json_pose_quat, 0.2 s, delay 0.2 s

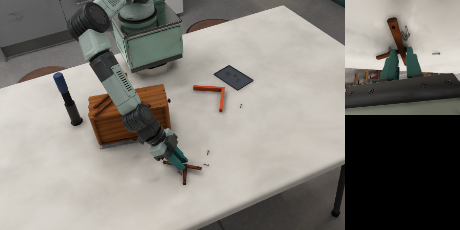R 607 -114 24, 40 44 -81, -74 68 0, 19. Camera 1240 -337 920, -67 22 -70, 39 92 -8
{"arm": {"position": [0.607, -0.114, 0.024], "rotation": [0.285, -0.381, 0.871, 0.125], "gripper": 0.019}}

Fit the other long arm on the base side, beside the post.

{"arm": {"position": [0.607, -0.114, 0.025], "rotation": [0.285, -0.381, 0.870, 0.125], "gripper": 0.013}}
